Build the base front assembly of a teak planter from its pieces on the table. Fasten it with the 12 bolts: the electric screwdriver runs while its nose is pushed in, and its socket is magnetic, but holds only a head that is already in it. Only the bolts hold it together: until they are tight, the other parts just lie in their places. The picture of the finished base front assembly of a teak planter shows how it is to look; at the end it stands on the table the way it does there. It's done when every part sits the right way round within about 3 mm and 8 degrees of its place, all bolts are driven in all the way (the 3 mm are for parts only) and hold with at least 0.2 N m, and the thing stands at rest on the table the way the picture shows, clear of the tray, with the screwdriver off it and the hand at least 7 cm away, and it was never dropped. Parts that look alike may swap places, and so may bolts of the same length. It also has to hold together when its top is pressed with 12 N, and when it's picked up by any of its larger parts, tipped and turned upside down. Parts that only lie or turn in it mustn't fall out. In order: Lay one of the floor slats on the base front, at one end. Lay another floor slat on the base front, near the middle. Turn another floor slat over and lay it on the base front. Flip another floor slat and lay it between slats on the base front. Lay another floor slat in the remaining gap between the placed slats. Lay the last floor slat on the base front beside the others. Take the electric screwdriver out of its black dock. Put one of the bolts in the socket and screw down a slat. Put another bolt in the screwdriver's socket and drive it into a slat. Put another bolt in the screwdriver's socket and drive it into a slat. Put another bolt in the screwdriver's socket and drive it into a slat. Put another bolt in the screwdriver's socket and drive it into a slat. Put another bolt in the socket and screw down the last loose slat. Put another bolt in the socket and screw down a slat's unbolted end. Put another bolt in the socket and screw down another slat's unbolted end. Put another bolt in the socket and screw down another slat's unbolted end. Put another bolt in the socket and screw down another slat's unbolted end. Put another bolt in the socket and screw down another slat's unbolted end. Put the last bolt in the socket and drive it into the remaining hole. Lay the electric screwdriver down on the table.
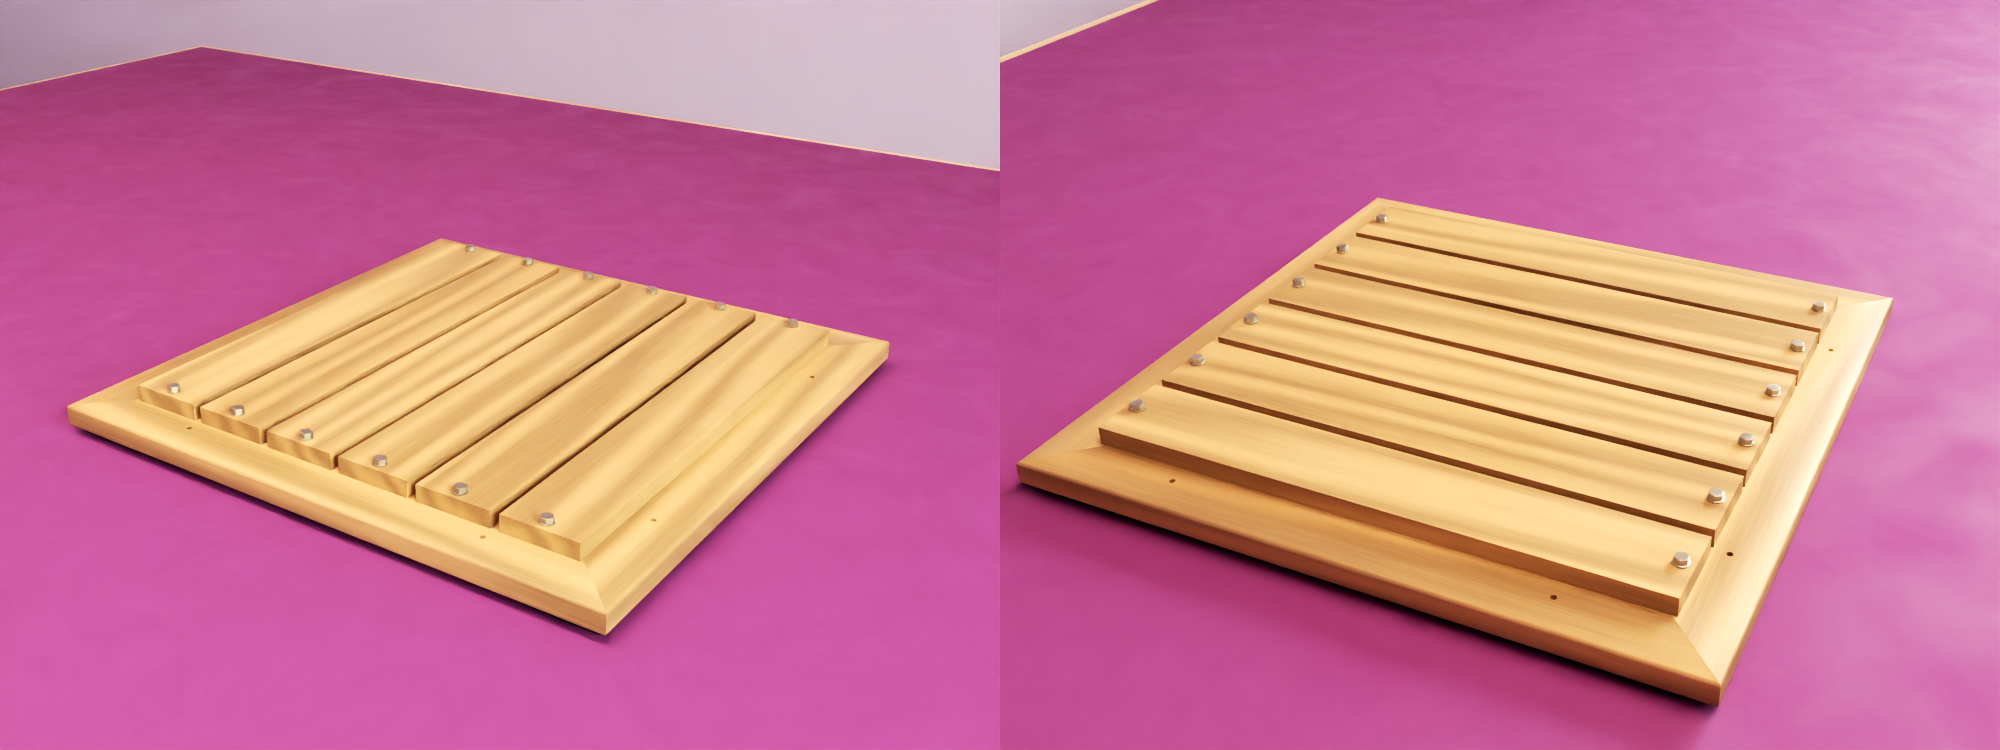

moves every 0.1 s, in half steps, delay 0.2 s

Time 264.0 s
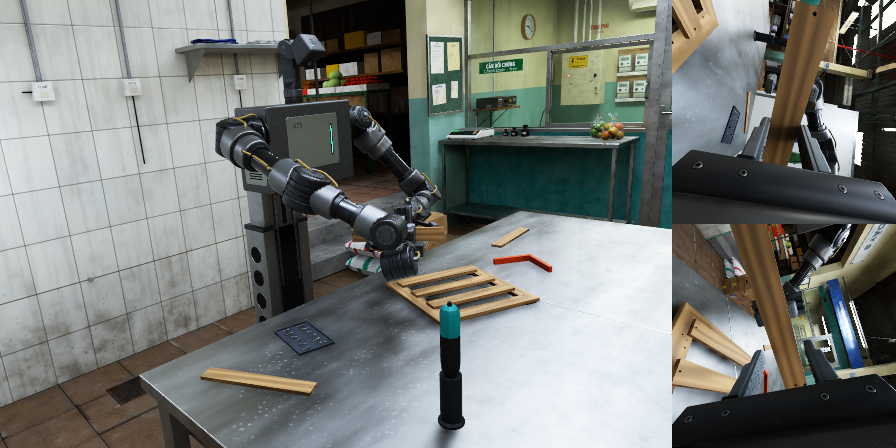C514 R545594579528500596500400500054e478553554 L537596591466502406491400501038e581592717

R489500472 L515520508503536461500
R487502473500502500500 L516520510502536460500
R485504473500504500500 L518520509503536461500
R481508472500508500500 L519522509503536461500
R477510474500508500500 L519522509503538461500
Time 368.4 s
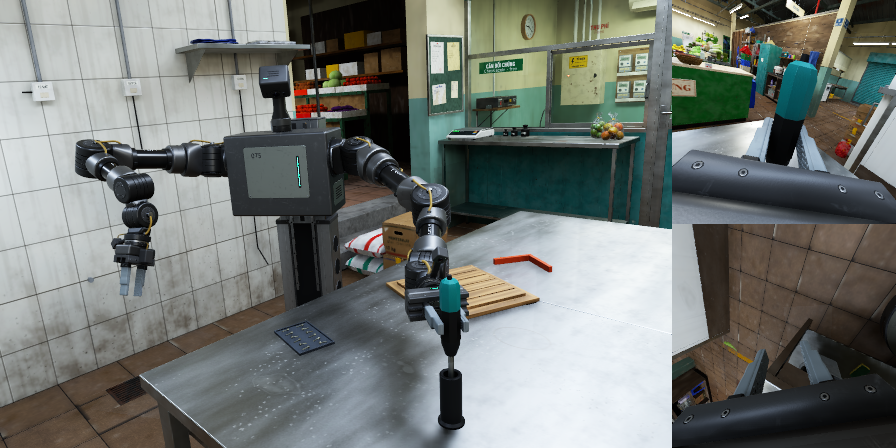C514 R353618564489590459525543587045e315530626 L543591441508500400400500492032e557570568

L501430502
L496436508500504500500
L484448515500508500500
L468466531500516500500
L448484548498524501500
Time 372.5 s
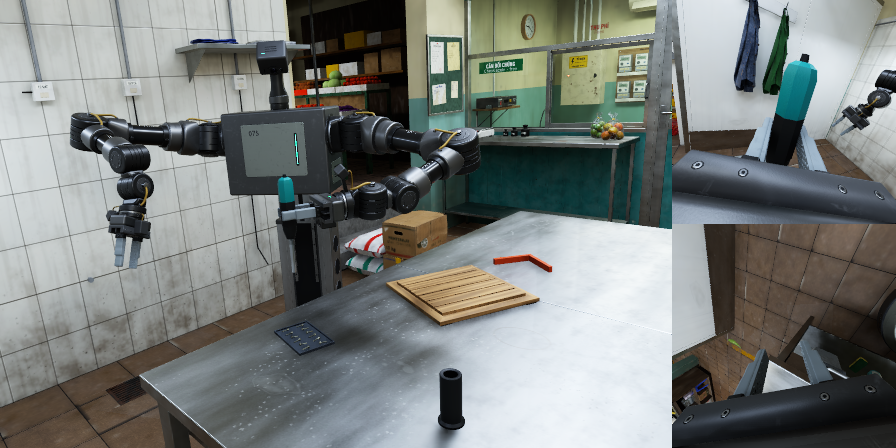C514 R353598565489590459525543587045e316511626 L464559521406500467467500594032e579538580

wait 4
L500498500
hold
R502498499 L503498501 B500500504
R508498493500498500500 L511498503500496500500 B500500512
R520498483500494500500 L530498503500494500500 B500500522
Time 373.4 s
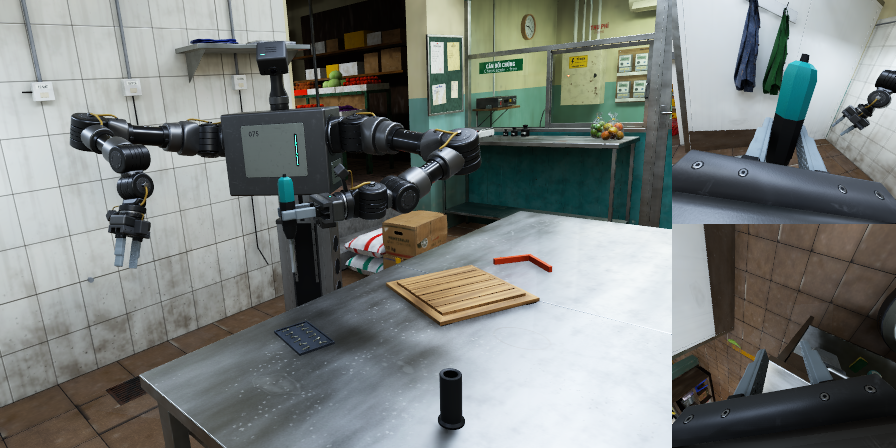C514 R353598565489590459525543587045e316511626 L464559521406500467467500594032e579538580

R534500475500492500500 L545498505501492502500 B500500532
R541498471500490500500 L554498504499492503500 B500500541
R542498472500490500500 L552498507498492501500 B500500549
R537498478500492500500 L545496511500492500500 B500500556
R536500482500494500500 L540496513500492500500 B500500563
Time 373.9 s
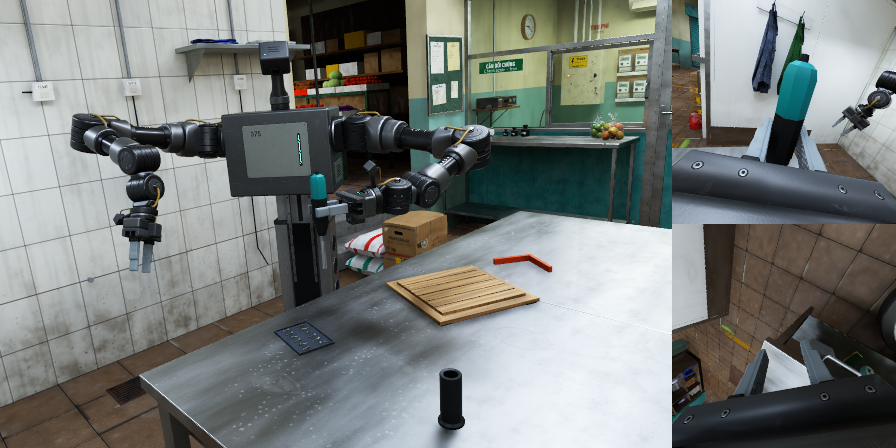C514 R374598549496590458510543590045e330511604 L491559524412500452452500588032e597538604

R535498485500494500500 L538496515500494500500 B500500569
R534498487500494500500 L534498515500494500500 B500500574
R531498491500494500500 L529498514500494500500 B500500578
R524498495500494500500 L523498514498494501500 B500500581
R518498499e517494495 L515496514 B500500582
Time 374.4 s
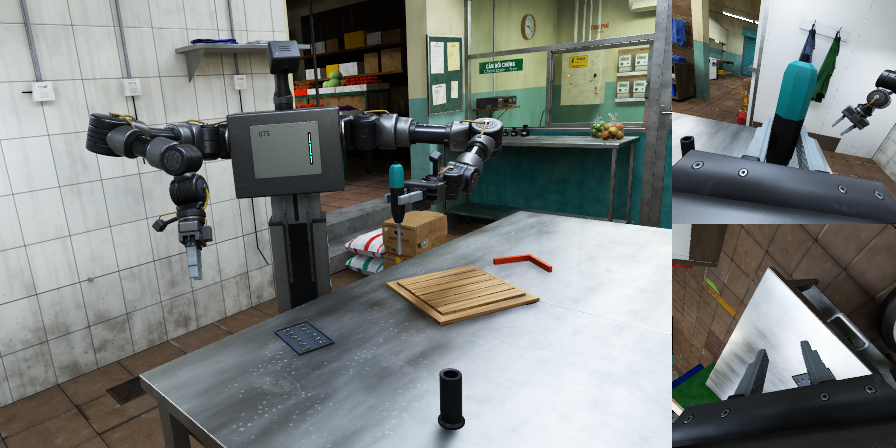C514 R419598530509591459482542589045e362512570 L538559542431500427427500569032e615537652

R511498501 L507496510 B500500582
B500500581
B500500580
R496500499 L496498499 B500500578
R492500500 L494498494 B500500574
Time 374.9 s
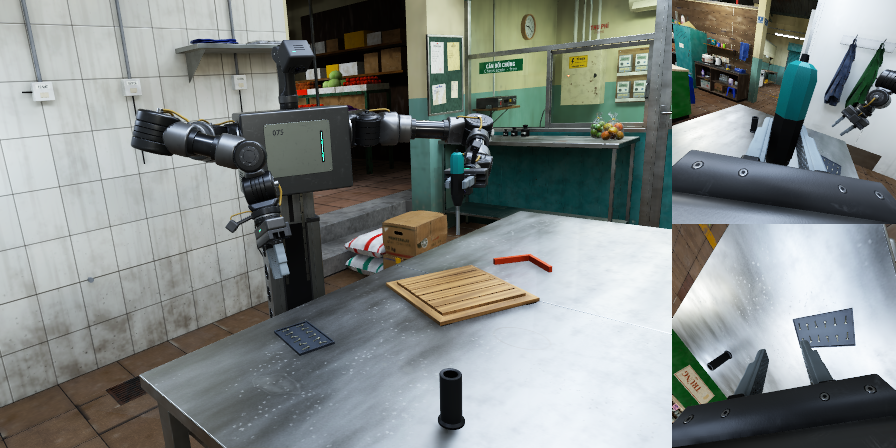C514 R471598526522591464454542578045e403511547 L579559576458500409409500542032e617536704

R483500499499502498500 L488498489500502500500 B500500568
R475500495499504498500 L485496479500504500500 B500500563
R468500491500506500500 L482496474500506500500 B500500555
R465500490500506500500 L480496469500506500500 B500500548
R463498488500506500500 L481498466500506500500 B500500539
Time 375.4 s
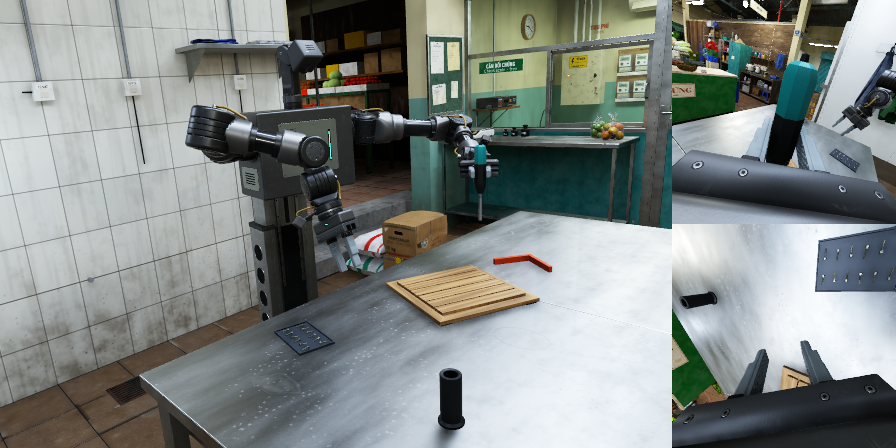C514 R507598534530590470437543565045e434511537 L601559608481500402402500519032e608537738

R460498485500508500500 L479498460500508500500 B500500530
R455500483500508500500 L476498457500508500500 B500500521
R452500481500508500500 L475496453500508500500e515500454 B500500511
R452500481500510500500e461494495 L477496453499508498500
R457500484500508500500 L479496458499508498500
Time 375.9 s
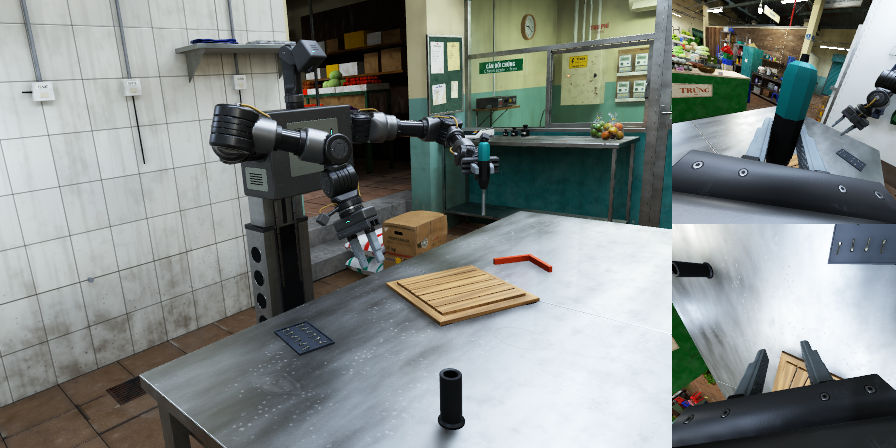C514 R515598537532591472433542561045e441511534 L605559616486500401401500514032e605538745

R470498490500506500500 L485498471500506500500
R482498495 L491498484
hold
R496500501
hold
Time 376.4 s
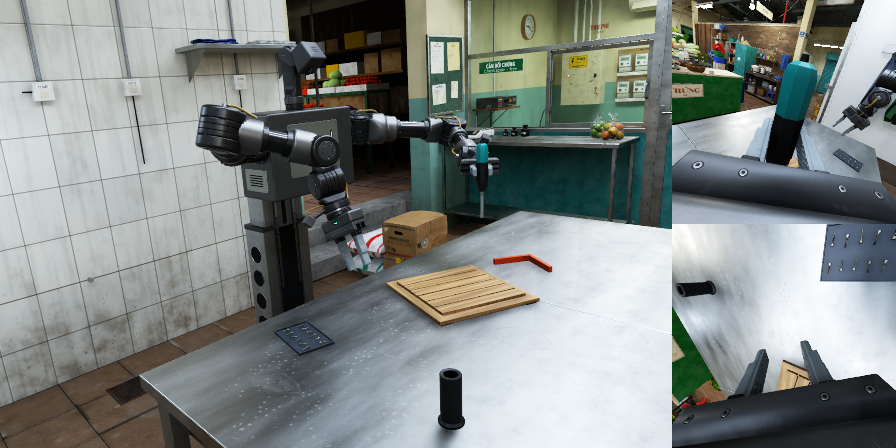C514 R507598534530591470437542565045e434511533 L601559608481500402402500519032e607539737

R497500499 L498498501
hold
R500500500
hold
hold
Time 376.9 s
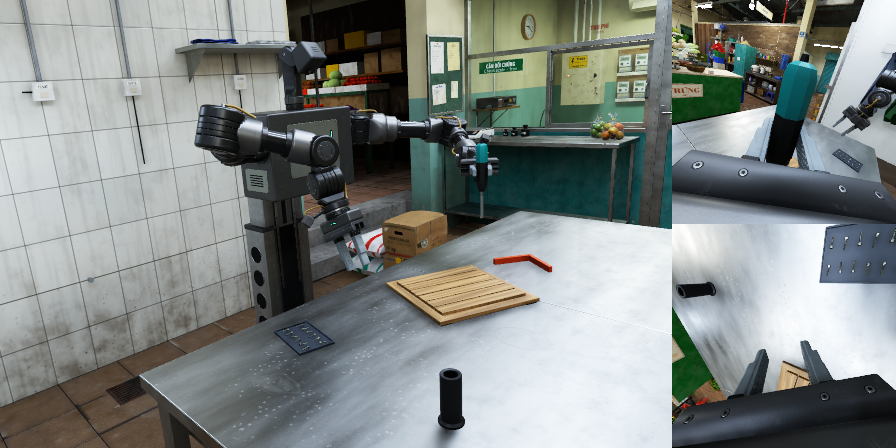C514 R507598534530591470437542565045e434511533 L601559608481500402402500519032e607539737

R498498501
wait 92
R498502501500500500496
R486510502503502503500
R473524506508502506494
R451544511514504512494
R432562517520506517500
R418570519523508520494
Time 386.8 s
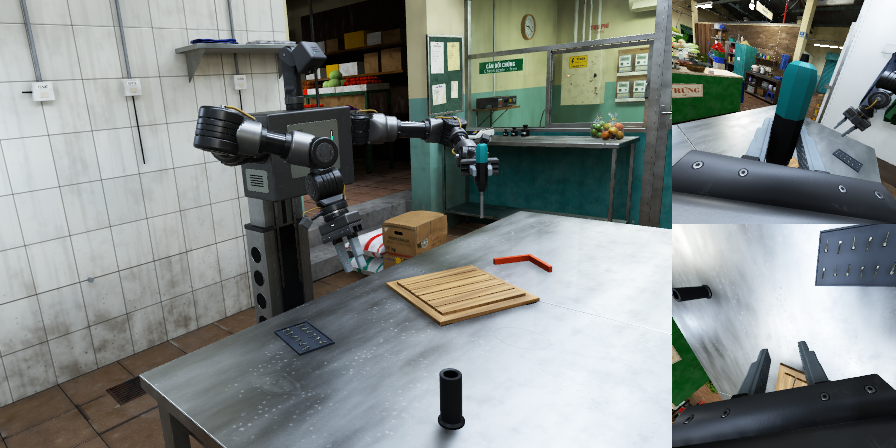C514 R503601535527592473436538567035e432513532 L601559608481500402402500519032e607539737

R414572520523510520500
R414572520523508520494e471534494
R419574521523508520500 Le500500500
R432572517520506517494e483538499
R448572514515506514500 Le501508502
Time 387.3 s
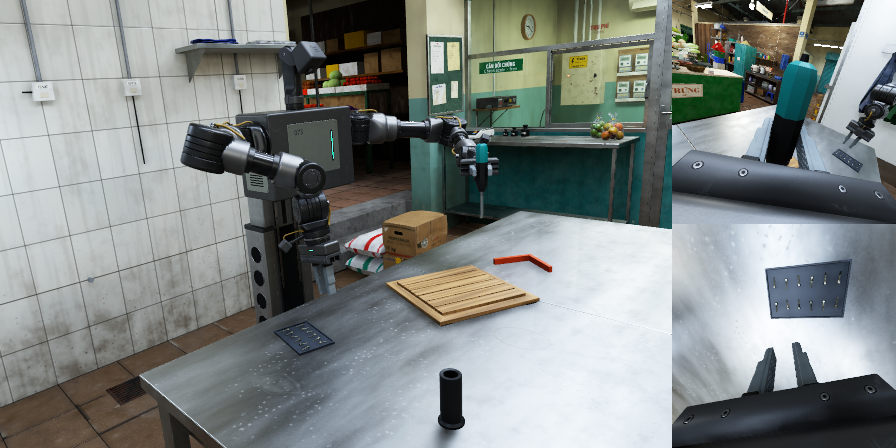C514 R482619539509599491437513576023e424523530 L601558608481500402402500519032e607538737

R473554506509504508494
R489546504
R496530501
hold
hold
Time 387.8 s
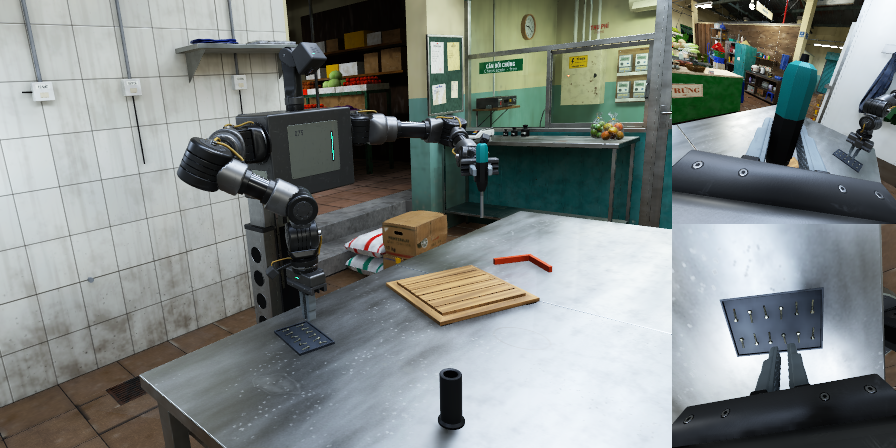C514 R473635542500600500439500579011e424531530 L601559608481500402402500519032e607539737

hold
R498500501500500500503
hold
hold
hold
R500498500500500500496
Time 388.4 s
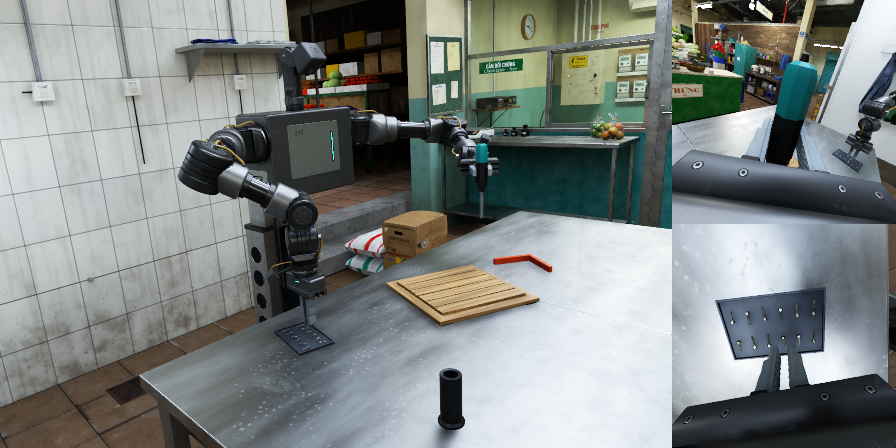C514 R473635542501600500439500579014e424531530 L601559608481500402402500519032e607539737

hold
hold
hold
hold
hold
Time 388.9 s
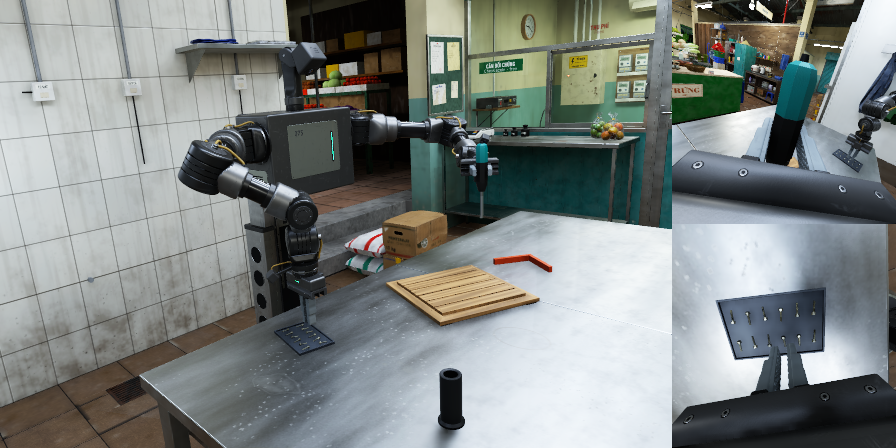C514 R473635542500600500439500579010e424531530 L601559608481500402402500519032e607539737

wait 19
R501506502
R501516504
R501524504
R501526504
R501518504499500498500
R501508502
hold
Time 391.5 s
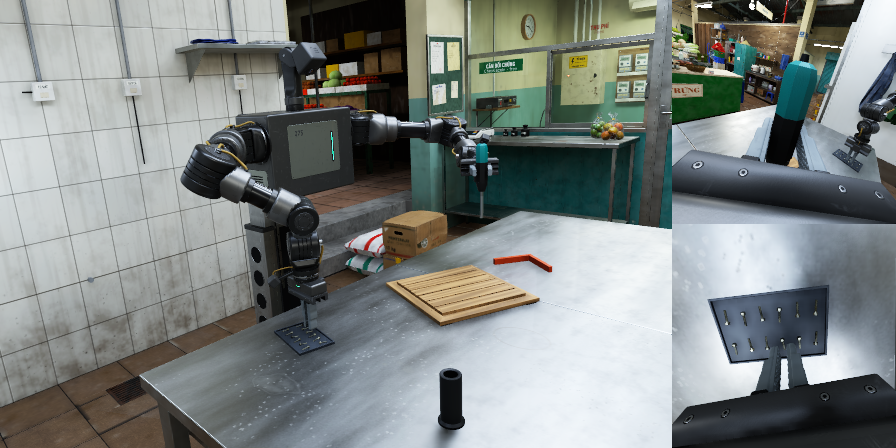C514 R474640542500600500439500579010e425534531 L601559608481500402402500519032e607539737

hold
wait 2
R500502500
R500504500
R498504501
R498504501
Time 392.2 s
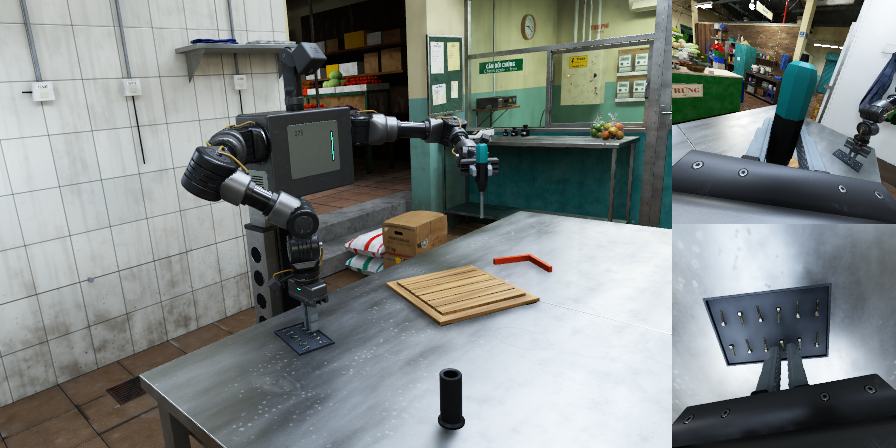C514 R474641542501600500439501579010e425535531 L601559608481500402402500519032e607539737

R498504501
R500504500
R500504500
R500504500
R500504500
